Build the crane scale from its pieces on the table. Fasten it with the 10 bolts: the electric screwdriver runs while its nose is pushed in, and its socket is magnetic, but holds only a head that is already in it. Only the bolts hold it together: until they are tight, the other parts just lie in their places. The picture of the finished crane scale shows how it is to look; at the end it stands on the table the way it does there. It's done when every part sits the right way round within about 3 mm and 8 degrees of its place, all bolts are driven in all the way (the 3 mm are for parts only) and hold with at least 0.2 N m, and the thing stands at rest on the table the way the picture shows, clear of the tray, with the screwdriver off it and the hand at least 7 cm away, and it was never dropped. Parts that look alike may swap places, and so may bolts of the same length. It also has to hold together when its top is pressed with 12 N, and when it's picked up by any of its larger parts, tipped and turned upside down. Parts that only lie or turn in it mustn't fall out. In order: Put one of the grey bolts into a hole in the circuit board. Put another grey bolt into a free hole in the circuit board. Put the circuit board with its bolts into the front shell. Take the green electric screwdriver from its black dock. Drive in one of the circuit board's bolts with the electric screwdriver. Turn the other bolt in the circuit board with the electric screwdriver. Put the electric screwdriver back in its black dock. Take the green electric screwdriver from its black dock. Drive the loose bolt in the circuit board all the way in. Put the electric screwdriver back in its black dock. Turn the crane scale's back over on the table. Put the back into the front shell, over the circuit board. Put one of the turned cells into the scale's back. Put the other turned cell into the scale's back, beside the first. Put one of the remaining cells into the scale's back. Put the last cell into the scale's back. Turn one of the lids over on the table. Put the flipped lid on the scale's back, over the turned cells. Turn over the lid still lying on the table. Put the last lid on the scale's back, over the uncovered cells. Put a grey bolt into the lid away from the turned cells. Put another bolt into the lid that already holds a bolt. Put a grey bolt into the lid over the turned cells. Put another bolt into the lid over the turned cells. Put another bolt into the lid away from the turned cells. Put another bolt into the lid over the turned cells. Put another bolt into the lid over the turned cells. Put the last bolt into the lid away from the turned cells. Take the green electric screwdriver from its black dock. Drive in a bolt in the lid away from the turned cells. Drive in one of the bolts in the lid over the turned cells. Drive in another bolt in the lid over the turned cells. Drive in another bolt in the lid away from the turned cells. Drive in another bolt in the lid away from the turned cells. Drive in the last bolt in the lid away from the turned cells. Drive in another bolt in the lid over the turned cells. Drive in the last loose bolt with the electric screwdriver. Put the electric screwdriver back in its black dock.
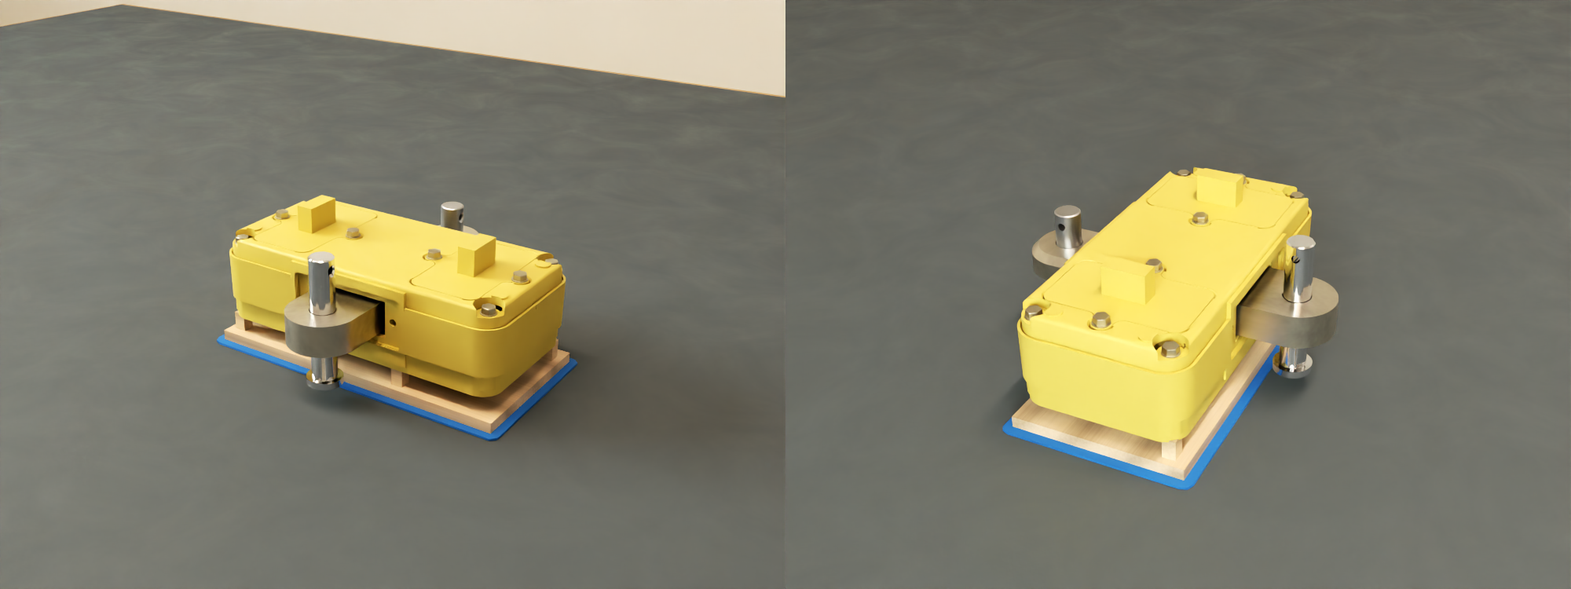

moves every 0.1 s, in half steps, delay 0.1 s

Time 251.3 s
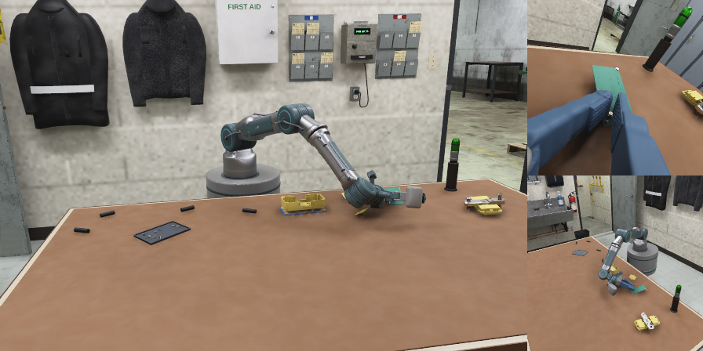C516 R614631622562531572578487439006e526560640

hold
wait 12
R500496504
R500494504
R498492504
R498492502
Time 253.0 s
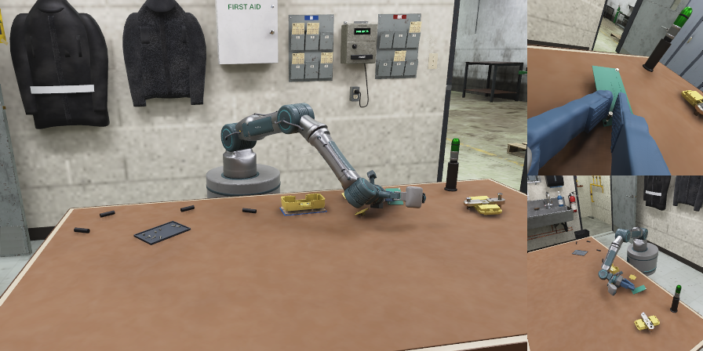C516 R614631622562531572578487439006e526560640

R500492502
R500492502
hold
hold
R498500502
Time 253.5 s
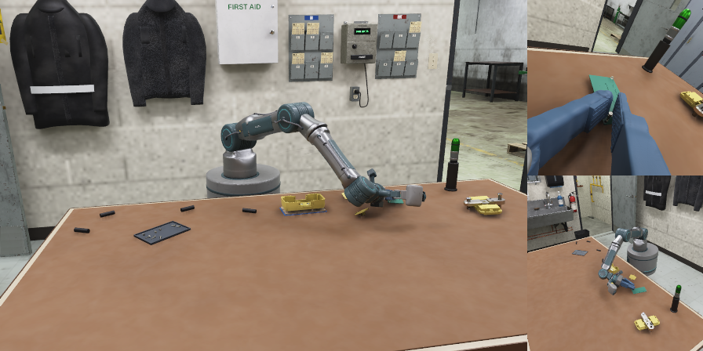C516 R614630622562531572578487439006e526559640

R498502502
R500502502
hold
hold
R500498504
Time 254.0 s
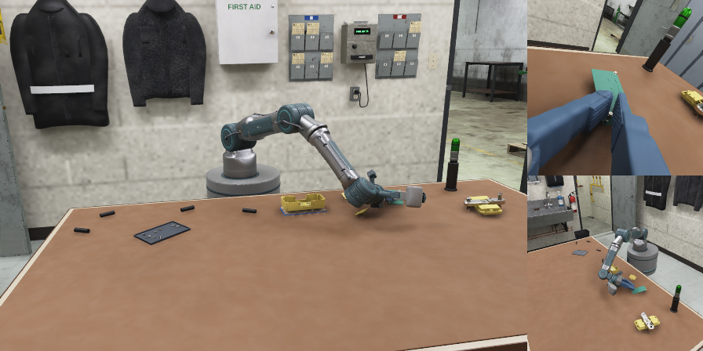C516 R614631622562531572578487439006e526560640

R500500504
R500502504
hold
R500498502
hold
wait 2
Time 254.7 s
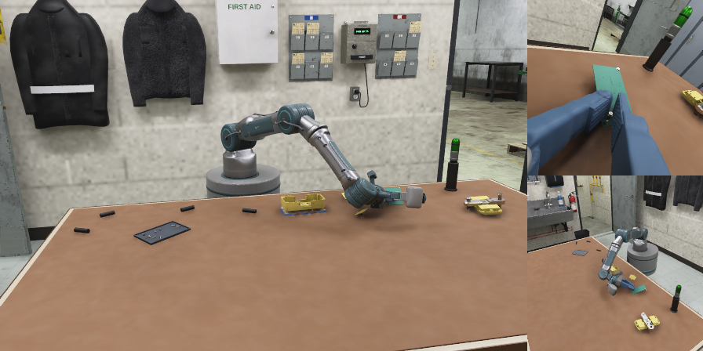C516 R614631622562531572578487439006e526560640

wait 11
R500496502
hold
R498492502
R496488504
R496484504
R496482502
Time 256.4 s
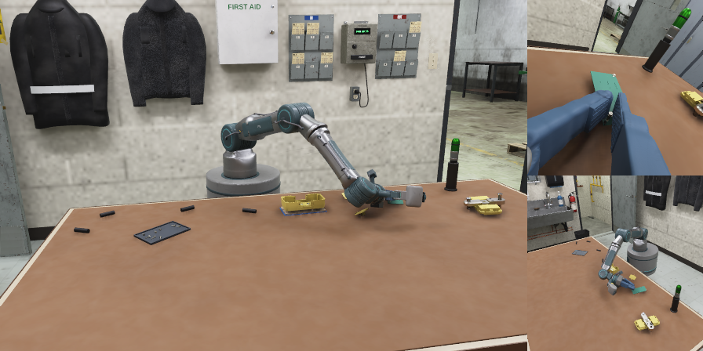C516 R614630622562531572578486439006e526559640

R496484502
R496486502
R498490502
hold
hold
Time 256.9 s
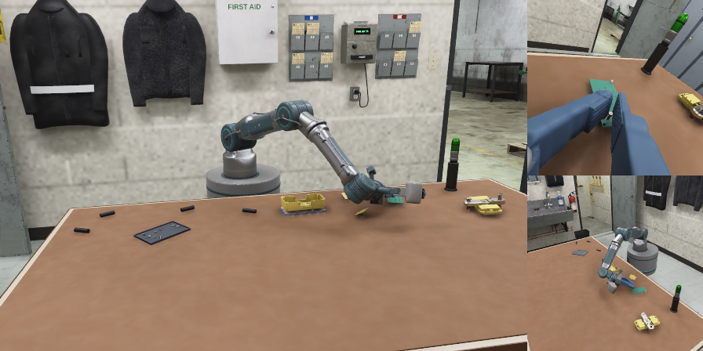C516 R613627622562531572578487439006e525557641

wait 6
R498496502
R496496504
hold
R496494504
R496496504
R496496506
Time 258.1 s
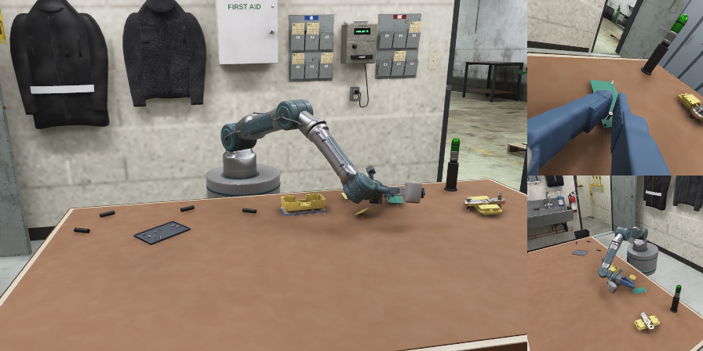C516 R613627622562531572578486439006e525557641

hold
hold
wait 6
R500498502
R500500500
R500504500
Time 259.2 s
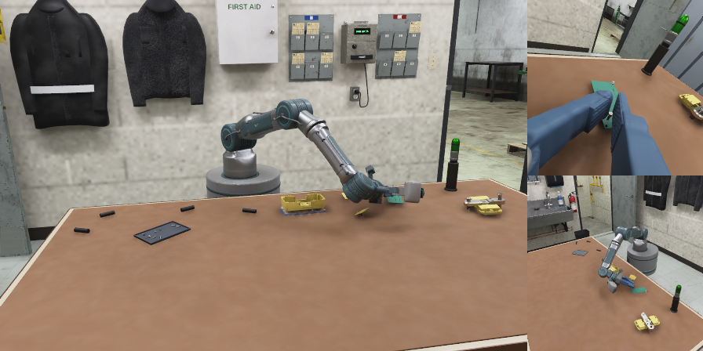C516 R613627622562531572578487439006e525556641

R500506498
R500506498
R498504498
R498504500
R498504502
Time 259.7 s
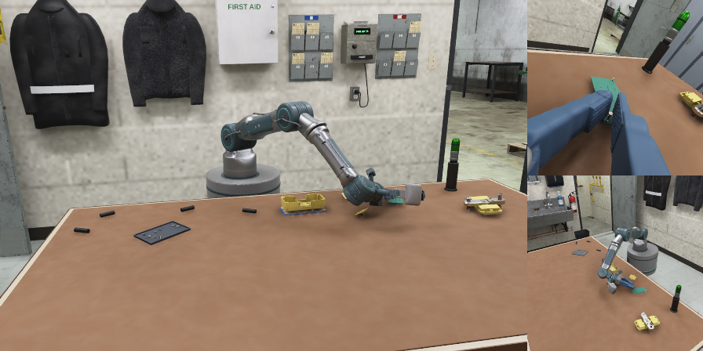C516 R613629621562531572578487439006e525558640

R500502504
hold
R500498504
R500500504
R502500504
